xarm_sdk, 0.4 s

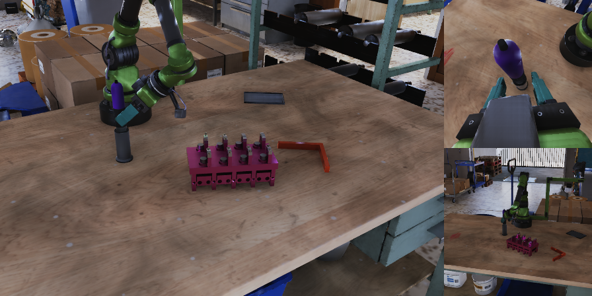R 273 -98 139, -51 -50 -70, -70 72 0, 56. Camera 1270 -463 631, -72 49 -49, 55 84 2
arm.set_servo_cartesian([272.5, -97.7, 139.0, -179.9, -45.9, -135.9])
arm.set_gripper_position(508)

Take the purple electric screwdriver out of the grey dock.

arm.set_servo_cartesian([268.6, -101.9, 134.0, -180.0, -45.9, -135.8])
